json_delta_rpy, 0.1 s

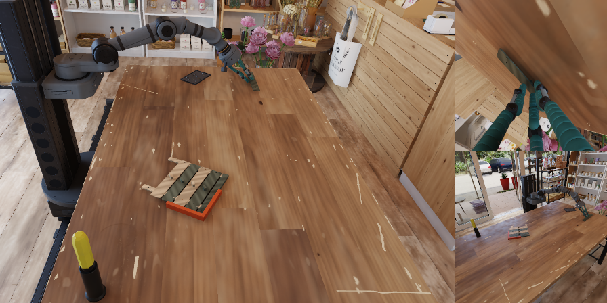R 900 168 28, 68 7 -73, -73 -7 -68, 22. Base. Camera 627 -1512 802, 9 80 -60, 100 -6 6

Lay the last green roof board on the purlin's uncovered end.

{"arm": {"position": {"x": 0.7, "y": 0.6, "z": 0.9}}}
